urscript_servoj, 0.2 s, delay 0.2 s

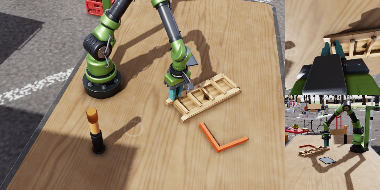R joints -52 37 -68 126 32 57 161, 328 -24 52, 0 0 -100, 67 74 0, 22. Camera 374 -795 888, -16 65 -74, 97 24 1
servoj([-0.9124, 0.6428, -1.1801, 2.1944, 0.5560, 0.9981, 2.8172])
rq_move(195)

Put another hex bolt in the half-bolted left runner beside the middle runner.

servoj([-1.0123, 0.6484, -1.1844, 2.1100, 0.3849, 1.1914, 2.8828])
rq_move(219)
